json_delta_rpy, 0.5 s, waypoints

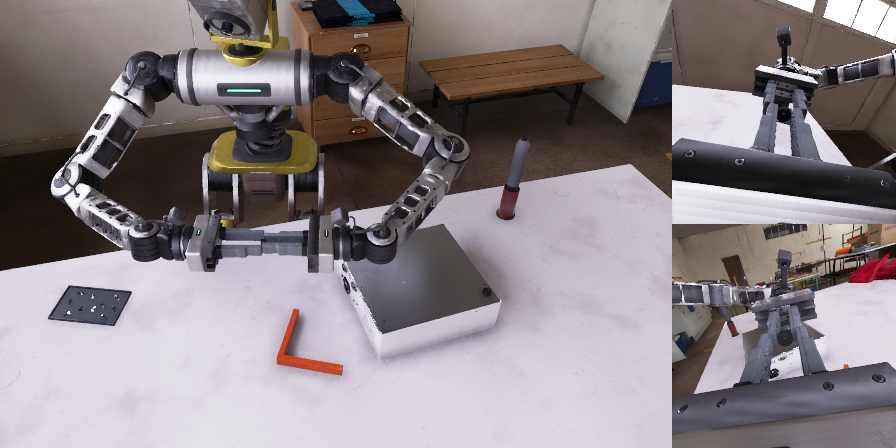R 469 57 987, 0 100 0, 100 0 0, 30. L 470 81 987, 0 -100 0, -100 0 0, 17. Base. Camera 1261 209 1710, -76 0 -65, -1 100 0

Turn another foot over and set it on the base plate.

{"right": {"position": {"x": 13.0, "y": -82.8, "z": -0.1}}, "left": {"position": {"x": 25.1, "y": 88.1, "z": -9.0}, "rotation": {"roll": 28.5, "pitch": 17.0, "yaw": 10.3}, "grip": 0.08}, "base": {"forward": -0.1, "left": 0.1, "turn_left": 0.0}}
